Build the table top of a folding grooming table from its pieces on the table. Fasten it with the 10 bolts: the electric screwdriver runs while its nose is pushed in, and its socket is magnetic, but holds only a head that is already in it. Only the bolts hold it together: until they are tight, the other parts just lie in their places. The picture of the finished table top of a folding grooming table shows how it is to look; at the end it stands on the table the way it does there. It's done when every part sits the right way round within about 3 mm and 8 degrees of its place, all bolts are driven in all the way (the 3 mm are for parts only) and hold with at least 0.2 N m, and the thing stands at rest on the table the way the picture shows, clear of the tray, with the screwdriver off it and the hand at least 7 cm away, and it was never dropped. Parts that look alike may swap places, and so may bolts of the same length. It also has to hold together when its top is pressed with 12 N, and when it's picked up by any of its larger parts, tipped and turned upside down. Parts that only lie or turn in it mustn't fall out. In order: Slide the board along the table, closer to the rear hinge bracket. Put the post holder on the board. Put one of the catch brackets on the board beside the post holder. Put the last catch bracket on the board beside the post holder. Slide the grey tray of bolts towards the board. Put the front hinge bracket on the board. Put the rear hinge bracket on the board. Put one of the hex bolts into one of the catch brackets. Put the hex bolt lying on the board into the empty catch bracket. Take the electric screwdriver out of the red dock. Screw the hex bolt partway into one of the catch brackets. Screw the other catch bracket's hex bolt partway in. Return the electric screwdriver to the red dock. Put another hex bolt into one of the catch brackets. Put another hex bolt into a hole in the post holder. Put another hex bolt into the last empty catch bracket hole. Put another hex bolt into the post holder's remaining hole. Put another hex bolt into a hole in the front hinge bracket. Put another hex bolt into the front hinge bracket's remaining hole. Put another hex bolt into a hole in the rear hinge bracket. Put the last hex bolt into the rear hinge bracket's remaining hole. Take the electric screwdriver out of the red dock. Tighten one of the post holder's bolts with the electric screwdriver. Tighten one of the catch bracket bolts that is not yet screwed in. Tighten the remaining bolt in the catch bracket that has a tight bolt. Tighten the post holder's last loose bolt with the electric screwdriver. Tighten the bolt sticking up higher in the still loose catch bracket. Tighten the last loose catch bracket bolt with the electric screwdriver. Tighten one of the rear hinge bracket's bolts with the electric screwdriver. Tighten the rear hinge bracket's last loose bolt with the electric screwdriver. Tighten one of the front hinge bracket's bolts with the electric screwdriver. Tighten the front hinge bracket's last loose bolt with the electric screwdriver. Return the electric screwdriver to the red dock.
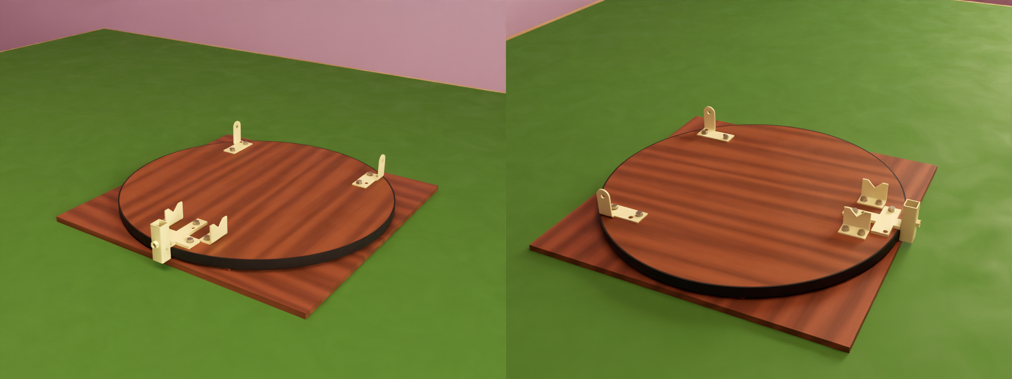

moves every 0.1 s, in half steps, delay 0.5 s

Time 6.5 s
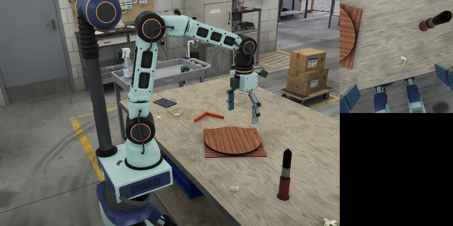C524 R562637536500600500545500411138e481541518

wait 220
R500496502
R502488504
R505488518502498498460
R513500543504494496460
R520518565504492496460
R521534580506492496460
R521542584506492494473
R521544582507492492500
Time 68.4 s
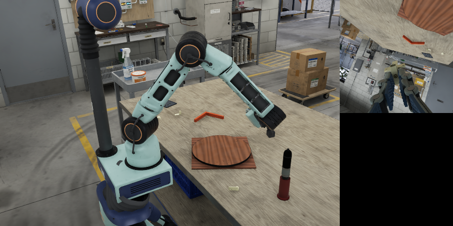C524 R575639559498532595417553480011e513556495

R474522554508498537500
R477546547506496532500
R481572539504498526500
R488590525503498516500
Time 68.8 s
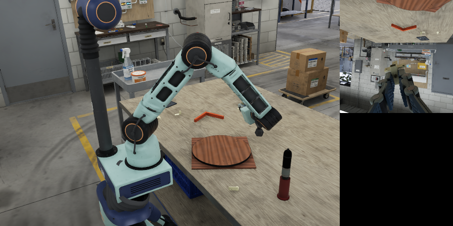C524 R570639571489524596406530482011e517559498

R493596510
R498600500
R498600498
R498600500
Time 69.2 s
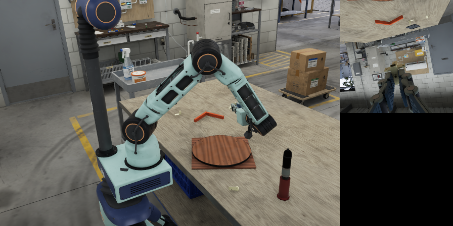C524 R564646582481515597402506480011e525565500

R500602502
R500598502
R502592500
R502582498498502500500
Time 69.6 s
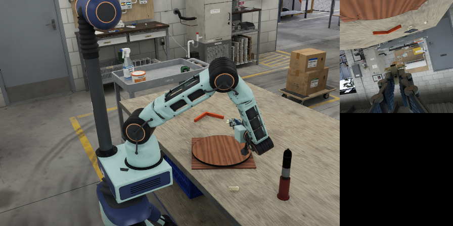C524 R563667585480513597402501480011e538580499

R500570500
R500548500
R500532500
R500520498
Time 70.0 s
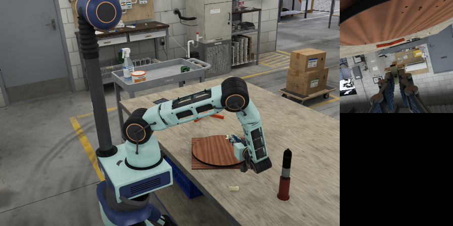C524 R563689585480513597402501479011e547597499

R500510500
R500502500
hold
hold
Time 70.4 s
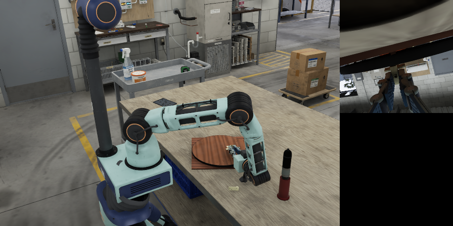C524 R563702585480513597402501480011e551611499

hold
hold
hold
hold
